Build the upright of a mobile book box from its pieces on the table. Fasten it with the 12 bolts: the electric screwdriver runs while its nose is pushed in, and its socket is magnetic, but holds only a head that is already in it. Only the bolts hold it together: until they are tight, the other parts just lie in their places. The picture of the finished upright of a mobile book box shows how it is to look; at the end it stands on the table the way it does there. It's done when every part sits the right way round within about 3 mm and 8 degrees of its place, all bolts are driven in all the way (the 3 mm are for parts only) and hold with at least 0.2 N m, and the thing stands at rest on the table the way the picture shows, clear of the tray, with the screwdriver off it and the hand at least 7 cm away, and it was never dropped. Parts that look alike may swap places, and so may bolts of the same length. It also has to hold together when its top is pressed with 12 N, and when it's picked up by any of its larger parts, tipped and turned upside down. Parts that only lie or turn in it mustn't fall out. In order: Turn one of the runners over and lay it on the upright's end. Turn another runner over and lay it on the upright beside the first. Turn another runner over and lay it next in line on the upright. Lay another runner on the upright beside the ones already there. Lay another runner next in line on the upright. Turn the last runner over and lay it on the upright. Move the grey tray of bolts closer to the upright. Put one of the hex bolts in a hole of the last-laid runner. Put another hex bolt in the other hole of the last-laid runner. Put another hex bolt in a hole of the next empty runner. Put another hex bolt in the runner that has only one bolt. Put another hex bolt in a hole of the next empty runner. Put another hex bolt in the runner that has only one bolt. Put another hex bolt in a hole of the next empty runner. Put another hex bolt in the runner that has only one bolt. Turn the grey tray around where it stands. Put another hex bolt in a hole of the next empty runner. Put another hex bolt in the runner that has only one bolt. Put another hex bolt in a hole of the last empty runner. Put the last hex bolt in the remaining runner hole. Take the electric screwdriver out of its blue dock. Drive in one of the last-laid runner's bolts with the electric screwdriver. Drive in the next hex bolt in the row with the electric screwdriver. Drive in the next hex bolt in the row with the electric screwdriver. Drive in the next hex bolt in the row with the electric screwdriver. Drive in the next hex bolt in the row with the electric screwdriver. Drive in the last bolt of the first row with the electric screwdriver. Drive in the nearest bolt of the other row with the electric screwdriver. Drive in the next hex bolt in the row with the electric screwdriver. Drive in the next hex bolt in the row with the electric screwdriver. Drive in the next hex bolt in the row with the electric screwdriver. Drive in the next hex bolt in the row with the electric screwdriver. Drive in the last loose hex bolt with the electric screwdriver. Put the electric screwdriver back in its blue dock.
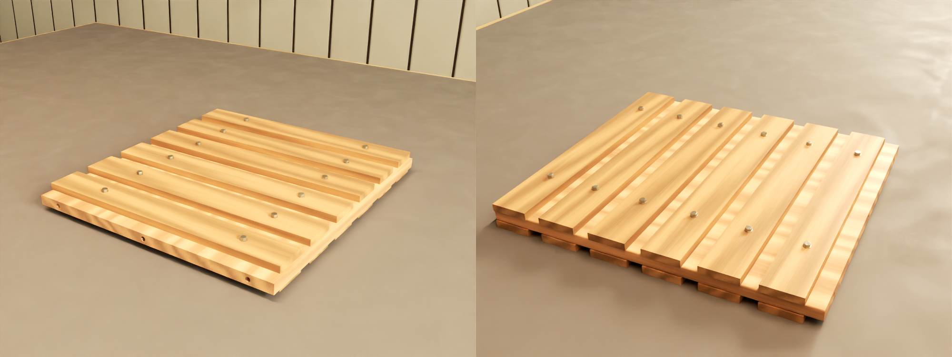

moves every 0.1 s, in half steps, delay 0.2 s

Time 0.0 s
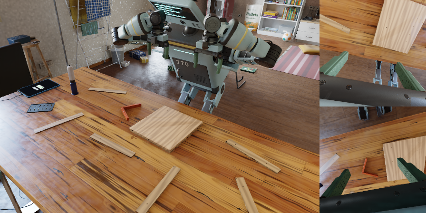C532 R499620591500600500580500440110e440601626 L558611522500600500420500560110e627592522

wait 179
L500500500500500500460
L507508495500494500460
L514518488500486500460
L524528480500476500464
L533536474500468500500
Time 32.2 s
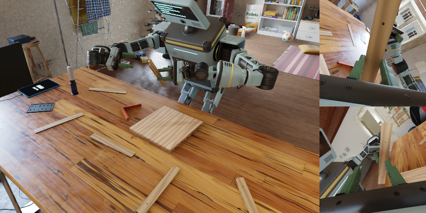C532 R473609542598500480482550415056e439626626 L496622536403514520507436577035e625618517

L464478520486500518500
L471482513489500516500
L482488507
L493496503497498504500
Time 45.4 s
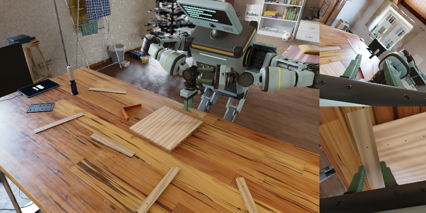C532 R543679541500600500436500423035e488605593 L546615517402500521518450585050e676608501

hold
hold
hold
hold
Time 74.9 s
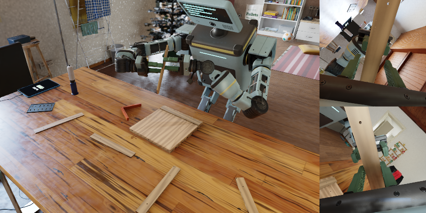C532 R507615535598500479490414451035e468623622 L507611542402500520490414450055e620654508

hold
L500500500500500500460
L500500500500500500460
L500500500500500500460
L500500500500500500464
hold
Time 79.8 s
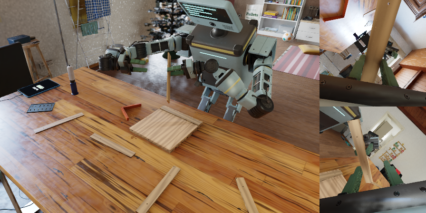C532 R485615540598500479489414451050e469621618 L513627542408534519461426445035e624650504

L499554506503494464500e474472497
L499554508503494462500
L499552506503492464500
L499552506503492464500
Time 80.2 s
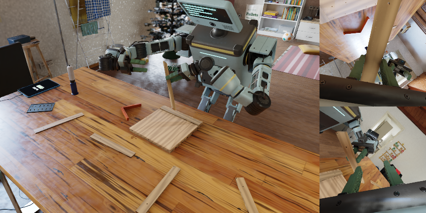C532 R485615540598500479489414451050e469621618 L513638543418555516447438442035e618645504

L499554506503492464500
L501552506501492464500
L501552506501490464500
L501552504501490464500
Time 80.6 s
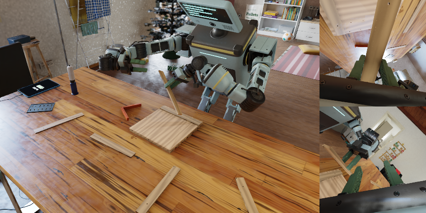C532 R485615540598500479489414451050e469621618 L513649544435575513436455437035e611641506

L501552504498490465500
L503550505498490465500
L503550505498488465500
L503550505498488465500
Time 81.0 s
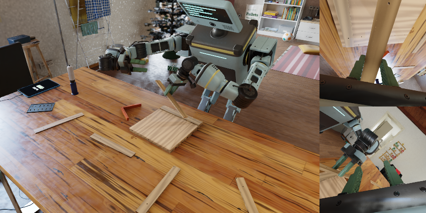C532 R485615540598500479489414451050e469621618 L513661545457590508432473432035e602638510

L503548505496488465500
L503546505494488464500
L503546505494488466500
L503542505496490469500
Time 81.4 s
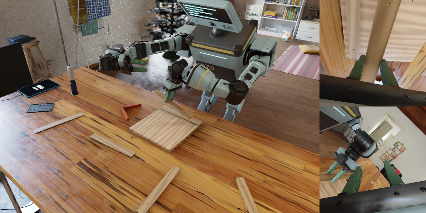C532 R485615540598500479489414451050e469621618 L514673547485599503434492425035e593636516

L503532505496492477500
L501522504495494483500
L502510502498496491500
hold
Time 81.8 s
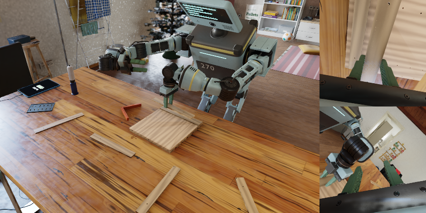C532 R485615540598500479489414451050e469621618 L514679547500600500438500422035e586636522

R500500500 L500500500
hold
hold
hold
hold
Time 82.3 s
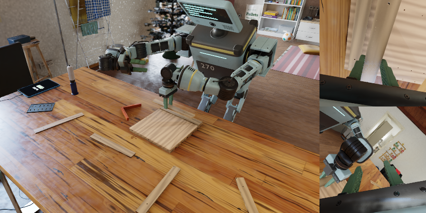C532 R485615540598500479489414451050e469621618 L515679548501600500438500422035e586636523

L500502498
L507520495
L514540490
L517552487500502500500
L515552485
L512544490
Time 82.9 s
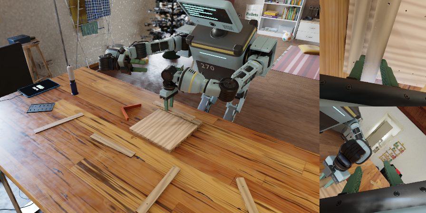C532 R485615540598500479489414451050e469621618 L516685546501600499438500422035e589640521

L505532495
L502522500
L500514500
L498508500
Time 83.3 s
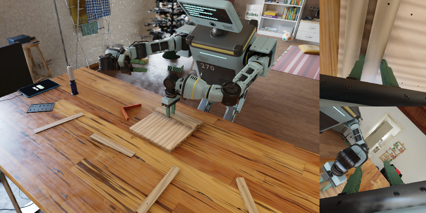C532 R485615540598500479489414451050e469621618 L518694544501600500437500422035e591644521

L498506500
L498502498
L499500496
L500500498
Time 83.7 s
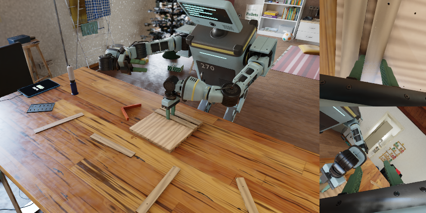C532 R485615540598500479489414451050e469621618 L518695544501600500437500422035e591644521

L502500500
L504500503
L503500505
L502502502
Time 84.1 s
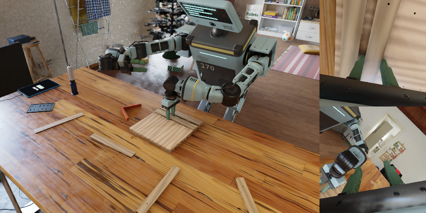C532 R485615540598500479489414451050e469621618 L518695544501600500437500422035e591644521

L500502500
L498504498
hold
hold
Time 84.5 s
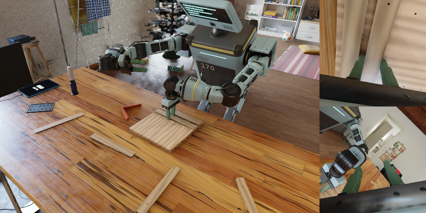C532 R485615540598500479489414451050e469621618 L518695544501600500437500422035e591644521

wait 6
L500502500500500500514
L500502500500500500506
hold
hold
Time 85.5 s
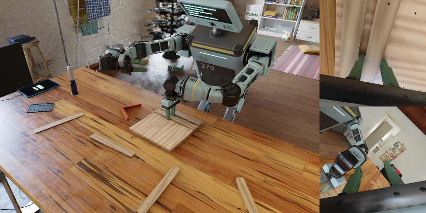C532 R485615540598500479489414451050e469621618 L518696544501600500437500422041e591644521

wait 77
L500498500
L500482500
L502460498500500500514
L511440486
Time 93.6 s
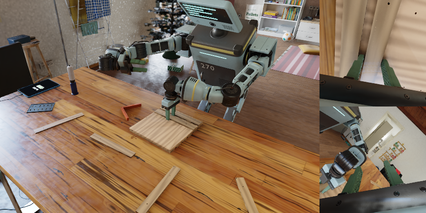C532 R485615540598500479489414451050e469621618 L518695544501600500437500422041e591644521

L524430470500504500500
L539440452500512500500
L555460437500520500500e557466446
L565474427502524500500
